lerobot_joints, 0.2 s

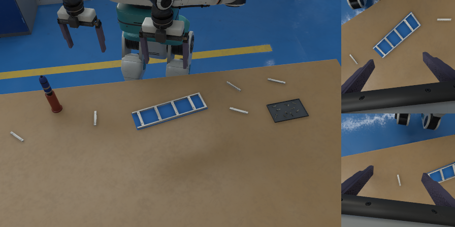R joints 106 34 -80 101 -72 106 -109, 418 -136 1037, 0 0 -100, 0 100 0, 128. L joints 116 36 -91 81 -71 106 -132, 491 205 1080, 1 0 -100, 0 100 0, 128. Torso joints 305. Base. Camera 1351 468 1920, -59 -18 -78, -23 97 -5
{"right_j1.pos": 106.4, "right_j2.pos": 34.5, "right_j3.pos": -80.1, "right_j4.pos": 101.2, "right_j5.pos": -72.3, "right_j6.pos": 105.7, "right_j7.pos": -109.3, "right_grip.pos": 100, "left_j1.pos": 115.9, "left_j2.pos": 35.6, "left_j3.pos": -91.0, "left_j4.pos": 81.1, "left_j5.pos": -71.0, "left_j6.pos": 106.5, "left_j7.pos": -132.2, "left_grip.pos": 100, "t1.pos": 305.0, "forward.pos": 0.0, "left.pos": 0.0, "turn_left.pos": 0.0}

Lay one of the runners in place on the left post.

{"right_j1.pos": 106.5, "right_j2.pos": 34.4, "right_j3.pos": -80.0, "right_j4.pos": 101.4, "right_j5.pos": -72.2, "right_j6.pos": 105.5, "right_j7.pos": -108.9, "right_grip.pos": 100, "left_j1.pos": 116.0, "left_j2.pos": 35.8, "left_j3.pos": -90.9, "left_j4.pos": 81.3, "left_j5.pos": -70.6, "left_j6.pos": 106.9, "left_j7.pos": -131.8, "left_grip.pos": 100, "t1.pos": 305.0, "forward.pos": 41.5, "left.pos": 0.0, "turn_left.pos": -0.1}
